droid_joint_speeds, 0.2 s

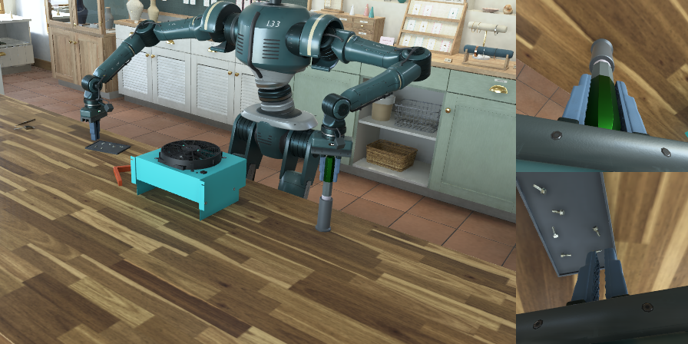R joints 52 77 -88 69 -86 54 -117, 362 -584 52, 0 0 -100, 95 31 0, 8. L joints 34 88 -55 113 -100 72 53, 337 432 169, -1 0 -100, 46 -89 0, 27. Torso joints 474. Base. Camera 1639 1104 770, -75 -53 -38, -59 80 5

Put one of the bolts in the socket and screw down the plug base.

[-0.12, -0.08, -0.05, 0.01, -0.03, -0.17, 0.04, 0.92, 0.00, 0.00, 0.00, 0.00, 0.00, 0.00, 0.00, 1.00, 0.000, 0.000, 0.000, 0.00]
